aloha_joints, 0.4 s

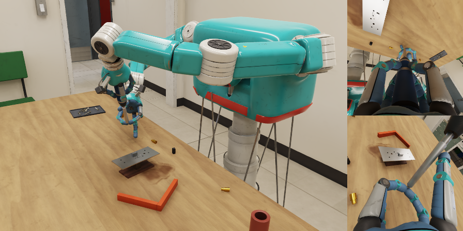R joints 27 64 -47 126 50 -27 114, 428 -158 856, 50 71 -50, 73 -66 -20, 0, tips 0 -5 111, 85 0 118, 0 7 111, -75 0 122. L joints 93 11 -61 50 -70 88 47, 480 -93 1000, -29 -41 -86, 95 -22 -22, 24, tips 0 17 122, 19 0 122, 0 -20 122, -19 0 122. Torso joints 406. Base. Camera 860 783 1315, -51 -77 -38, -83 55 1
[1.629, 0.200, -1.060, 0.864, -1.221, 1.530, 0.824, 0.19, 0.000, 0.017, 0.122, 0.019, 0.000, 0.122, 0.000, -0.020, 0.122, -0.019, 0.000, 0.122, 0.467, 1.117, -0.826, 2.194, 0.866, -0.473, 1.989, 0.00, 0.000, -0.005, 0.111, 0.085, 0.000, 0.118, 0.000, 0.007, 0.111, -0.075, 0.000, 0.122, 0.406, 0.000, 0.000, 0.000]

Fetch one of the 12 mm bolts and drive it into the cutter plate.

[1.633, 0.204, -1.073, 0.869, -1.211, 1.523, 0.966, 0.07, -0.001, -0.008, 0.106, -0.016, -0.004, 0.096, -0.003, 0.021, 0.082, 0.021, -0.003, 0.087, 0.466, 1.116, -0.825, 2.195, 0.865, -0.475, 1.991, 0.00, 0.000, 0.001, 0.107, 0.085, 0.000, 0.117, 0.000, -0.003, 0.103, -0.075, 0.000, 0.122, 0.406, 0.000, 0.000, 0.001]
